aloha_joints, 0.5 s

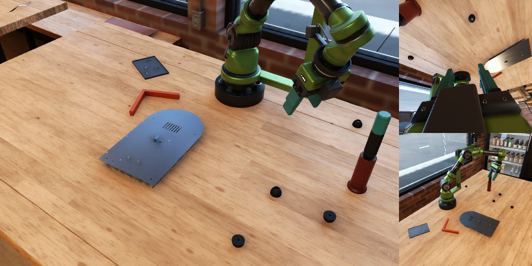R joints -54 33 -7 66 -49 131 -60, 280 312 244, -19 -33 -92, 87 -49 0, 58. Camera 968 527 720, -63 -45 -63, -58 81 0
[-0.945, 0.569, -0.117, 1.148, -0.849, 2.278, -1.041, 0.62]

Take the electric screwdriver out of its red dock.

[-0.969, 0.585, 0.184, 0.987, -0.788, 2.098, -0.464, 0.62]
